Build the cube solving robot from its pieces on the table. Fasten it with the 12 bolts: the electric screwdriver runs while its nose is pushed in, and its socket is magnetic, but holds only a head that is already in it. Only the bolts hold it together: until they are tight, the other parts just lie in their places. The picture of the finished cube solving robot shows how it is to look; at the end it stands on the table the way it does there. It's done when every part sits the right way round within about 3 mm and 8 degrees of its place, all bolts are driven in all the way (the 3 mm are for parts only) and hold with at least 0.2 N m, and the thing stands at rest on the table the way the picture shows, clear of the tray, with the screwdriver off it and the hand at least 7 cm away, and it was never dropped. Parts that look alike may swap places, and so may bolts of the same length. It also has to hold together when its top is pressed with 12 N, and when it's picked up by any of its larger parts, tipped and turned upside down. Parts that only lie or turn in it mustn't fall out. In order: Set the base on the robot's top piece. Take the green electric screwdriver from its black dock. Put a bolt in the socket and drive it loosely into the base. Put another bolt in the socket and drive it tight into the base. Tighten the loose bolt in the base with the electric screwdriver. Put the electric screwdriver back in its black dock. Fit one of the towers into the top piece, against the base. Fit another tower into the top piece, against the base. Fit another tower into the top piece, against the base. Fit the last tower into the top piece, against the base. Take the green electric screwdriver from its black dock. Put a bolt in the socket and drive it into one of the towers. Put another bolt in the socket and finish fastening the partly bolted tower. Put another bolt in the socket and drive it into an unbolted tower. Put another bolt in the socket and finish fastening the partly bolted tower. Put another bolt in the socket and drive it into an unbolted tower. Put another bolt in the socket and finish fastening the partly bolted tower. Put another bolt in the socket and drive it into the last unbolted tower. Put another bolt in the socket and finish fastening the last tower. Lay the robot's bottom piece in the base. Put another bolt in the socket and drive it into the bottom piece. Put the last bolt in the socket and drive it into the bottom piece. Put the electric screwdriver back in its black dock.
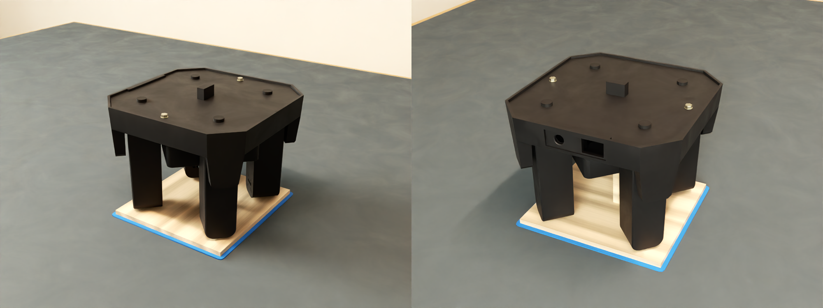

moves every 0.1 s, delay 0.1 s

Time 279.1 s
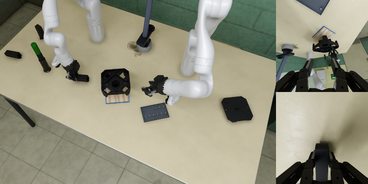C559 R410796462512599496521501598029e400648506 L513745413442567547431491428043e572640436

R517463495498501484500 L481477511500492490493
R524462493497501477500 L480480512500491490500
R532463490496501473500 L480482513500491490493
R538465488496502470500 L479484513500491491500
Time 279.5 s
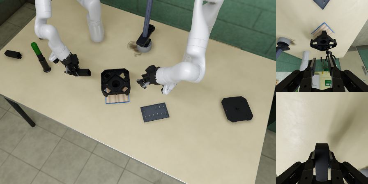C559 R418780460536593492522499597029e390647519 L505736418447575540440501420028e571635450

R543467486496502469500 L478485513499491492493
R546470485496502468500 L479487513499491492500
R548473485496502469500e455536495 L480488513499491492500e498496522
R548475485497502471500 L481490512499491492500
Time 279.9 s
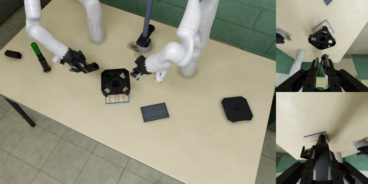C559 R437766454571569487524494597029e372658520 L496729423452581533452507412018e571632460

R547477485497501475500 L480490512499491493496
R543480486498501482500 L479492512499491493500
R536484489498501489500 L478493513499491493500e495499511
R526489492499501494500 L477496514499491493500
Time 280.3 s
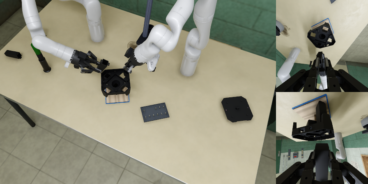C559 R456757448588544484522491597029e364669514 L487726429457587526466510407014e570632465

R515494496 L475499515498492494500
R506498498500500499500 L474505515499494496500
R502499500 L476510515499496497500
L481512511
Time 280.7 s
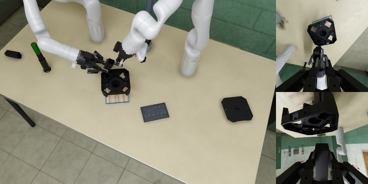C559 R462755446590541483523490597029e363670512 L475727436462591520477512403014e565632466

R500500500 L486510508500499500500
L493509503
L497505502
hold
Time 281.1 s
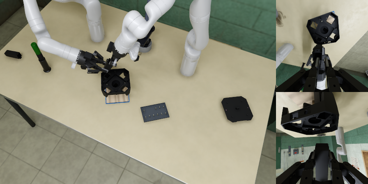C559 R462754446590541483523490597029e363670513 L471730438462591519478512403014e563633465

hold
hold
hold
L500500500
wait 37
L500502500
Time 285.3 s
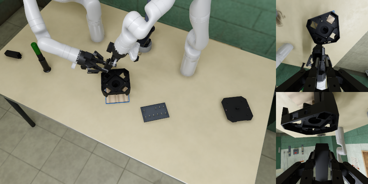C559 R462755446590541483523490597029e363670512 L471731438462591519478512403014e563633465

L499503500
L498505501
L498506502
L498507502
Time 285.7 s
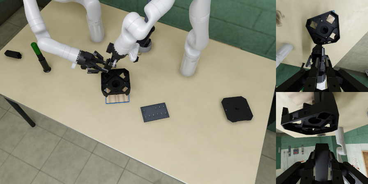C559 R462755446590541483523490597029e363670512 L471733438462591519478512403014e562633465

L498507501
L498506501
L499505501
hold
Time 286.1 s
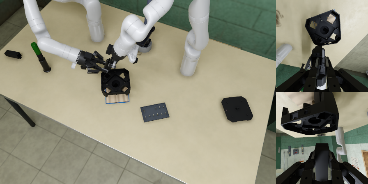C559 R462755446590541483523490597029e363670512 L470735439462591519478512403014e561633464

L500502500
L500500500500500500486
L500500500
hold
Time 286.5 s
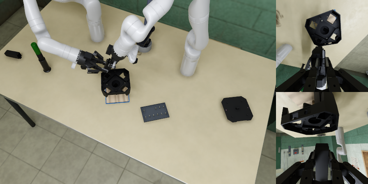C559 R462755446590541483523490597029e363670512 L470736439462591519478512403002e560633464

hold
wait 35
R500500500500500500525
hold
hold
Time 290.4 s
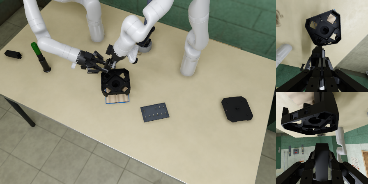C559 R462755446590541483523491597029e363670513 L470736439462591519478512403001e560633464

hold
hold
hold
hold
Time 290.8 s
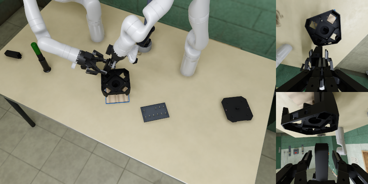C559 R462755446590541483523491597054e363670513 L470736439462591519478512403001e560633464

R497498501
R493496502
R485494502
R478491504
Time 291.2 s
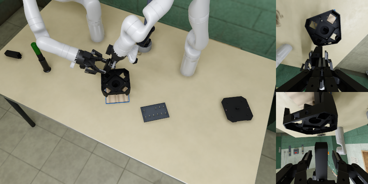C559 R457753447590541483523491597054e363669515 L470736439462591519478512403001e560633464

R469489508
R465487513502500500500
R462489517505502500500 L501501501499501499500
R463492522510505500500 L503502504497503498500
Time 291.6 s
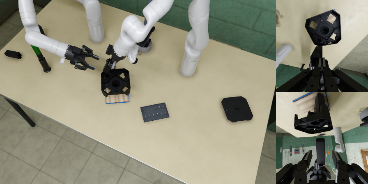C559 R444748452589541483525488596054e363664526 L470736439463591519478511403001e560633464

R464496524516508501500 L506504507495507496500
R466497525521511501500 L509506509492511493500
R468499525524513501500 L511508511490515489500
R470501526526515501500 L512510514488519487500
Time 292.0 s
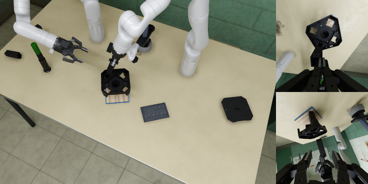C559 R429746463586548481540462584054e369656536 L474738442475596514464504407001e559634466

R472502526526516501500 L512511513488520486500
R471502527526517501500 L512514513490519486500
R471502527525517501500 L510516510492515488500
R471502527525518501500 L508517508494511491500
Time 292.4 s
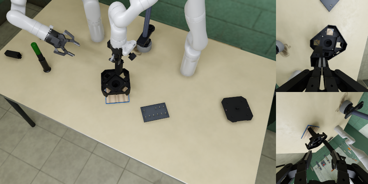C559 R417747474580557480558437551054e378648541 L478744448496600503440500420001e552635468

R471503527524519501500 L505515506497506495500
R470503527524519500500 L502513504499503498500
R471502528523520500500 L501509501
R471502529523520501500 L500505500
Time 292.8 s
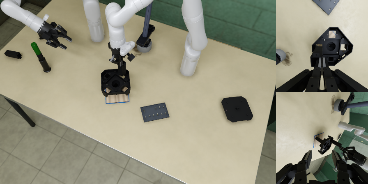C559 R404748487573564478567426507054e385643545 L480750450501600501435501424001e548636468

R473502528522520501500 L499502499
R472503527522521500500
R472503527521522500500
R472504528520523500500
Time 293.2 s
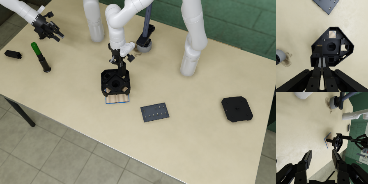C559 R390749500565573477560433457054e390641547 L480750449501600501435501424001e548637468

R473504528520523500500
R474505527519523500500
R474505526518524500500
R473505528518524500500
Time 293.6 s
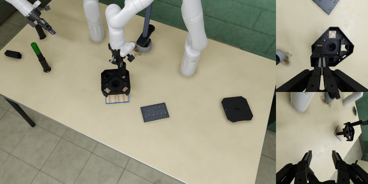C559 R381751510558578476541447426054e392640548 L480750449501600501436501424001e548637468

R473505528517525500500
R473506527516525500496
R473507527516526499500
R473507527515526499500
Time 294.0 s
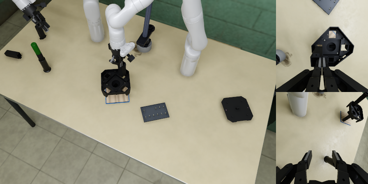C559 R369753522550583475507468406052e391640549 L480750449500600501436501424001e548637468

R473508527514526499500
R472508528514527499500
R472509529513527499500
R473509529512526499500
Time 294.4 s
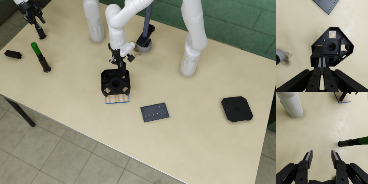C559 R357756534541587474468488406050e388642550 L480750449500600501436501424001e548637468

R473511530510524499500
R473513530509521500500
R473517532506515500500
R473520532503509500500
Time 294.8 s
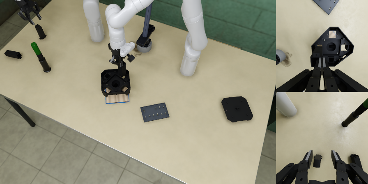C559 R344763549534590474439500421050e380646551 L480750449500600501436501424001e548637468

R477523529502504500500
R481524522501501500500
R488522515
R494517508
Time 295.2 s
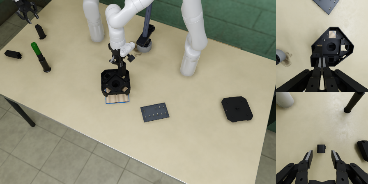C559 R337772557534590474437501422050e369654556 L480750449500600501436501424001e548637468

R498510503
hold
R500501500
hold
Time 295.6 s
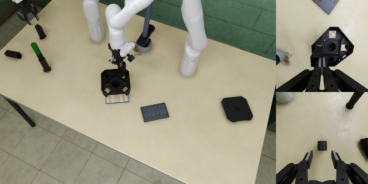C559 R336775558534591474437501422050e368655556 L480750449501600501436501424001e548637468

R500500499
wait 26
L501501500
L501501501
L502502501
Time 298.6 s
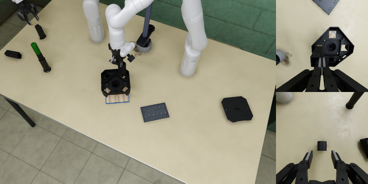C559 R336774558533591474437501422050e368655556 L480751449501600501436501424001e548637468

L502502501
L502504501
L502505500
L501506500
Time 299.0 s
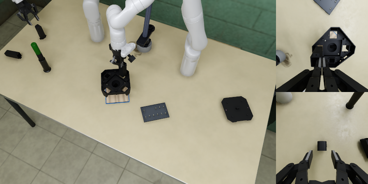C559 R336774558533591474437501422050e368655556 L481752450501600501435501424001e548637468

L500505499
hold
hold
hold
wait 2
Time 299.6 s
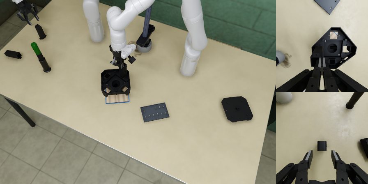C559 R336774558533591474437501422050e368655556 L481753449501600501436501424001e548637468

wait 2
L500502500
L499506500
L499512500
L500519501
L500525501
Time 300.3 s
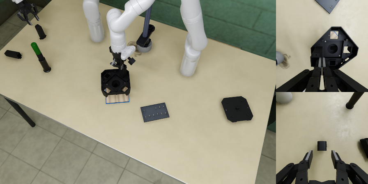C559 R336774558533591474437501422050e368655556 L481759450501600501436501424001e545638467

L499527501
L500527501
L500525501
L499524500
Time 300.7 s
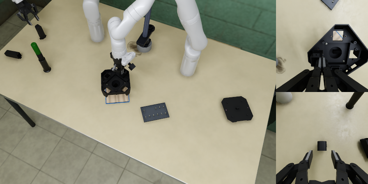C559 R336774558533591474437501422050e368655556 L480770450501600501436501424001e539641466

L499520500
L500515501
L500507501
L500503501
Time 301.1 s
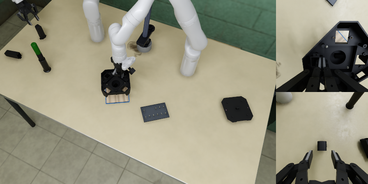C559 R336774558533591474437501422050e368655556 L480776449500600500436501423001e535643465

L500502501
hold
hold
hold
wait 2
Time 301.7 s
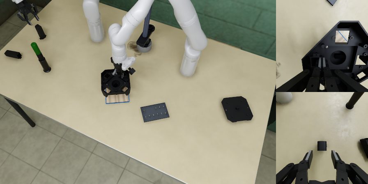C559 R336774558533591474437501422050e368655556 L480777449500600501436501424001e535643465

hold
hold
hold
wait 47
L500501501500500500514
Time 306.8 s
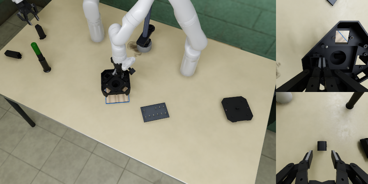C559 R336774558533591474437501422050e368655556 L480777449500600501436501424001e535643465

R500501500 L500501501500500500504
R501503499
R503507498 L500498500
R504511497500500500496 L501495500
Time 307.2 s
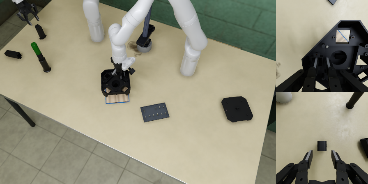C559 R336775558533591474437501422050e367655556 L480777449500600500436501424011e535643465

R505514496 L501491500
R506516495 L500486499
R506515495500500500506 L500486499
R504511496 L501489500
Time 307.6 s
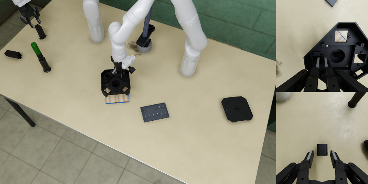C559 R339782556534590474437501422045e365657555 L480772449500600500436501424010e538641466

R503507498 L500494500
R501504499
R500502500 L500499500
hold
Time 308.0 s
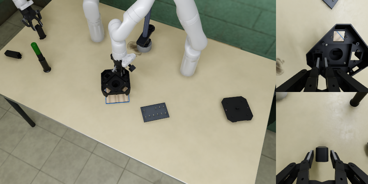C559 R340785555534591474437501422045e365657555 L481770449500600500436501423010e539640466

R500500500500500500460
R500500500500500500460
R500500500500500500460
R500500500500500500460
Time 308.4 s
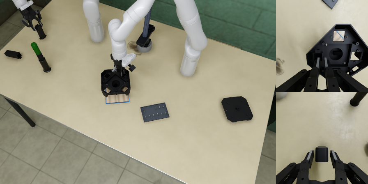C559 R340785555534591474437501422030e365657555 L481770449500600501436501424010e539640466

hold
hold
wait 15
R500498500 L498499499
R500494500 L494498497501500501500
